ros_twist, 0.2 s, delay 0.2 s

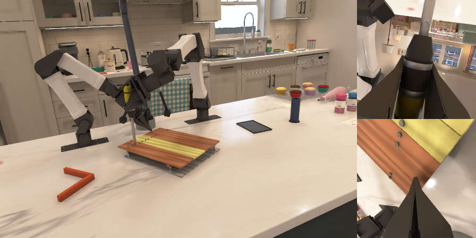R 184 -34 53, 29 59 -75, -31 -69 -66, 0. L 288 -133 189, -33 -86 -38, 93 -36 1, 32. Camera 1169 -317 412, -88 38 -30, 41 91 -7

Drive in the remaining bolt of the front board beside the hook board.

right_twist: {linear: {x: 0.000, y: 0.000, z: 0.000}, angular: {x: 0.00, y: 0.00, z: 0.00}}
right_gripper: {position: 0.000}
left_twist: {linear: {x: -0.003, y: 0.002, z: -0.009}, angular: {x: 0.04, y: 0.03, z: 0.01}}
left_gripper: {position: 0.022}
